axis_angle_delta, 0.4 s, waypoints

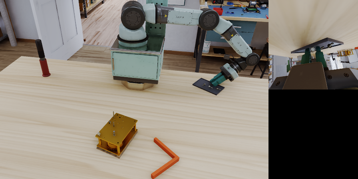R -34 423 21, 26 -74 -62, 94 33 0, 17. Camera 1126 196 719, -81 -16 -56, -19 98 0

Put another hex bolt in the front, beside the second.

position: 0.0 0.0 0.3; gripper: 0.0
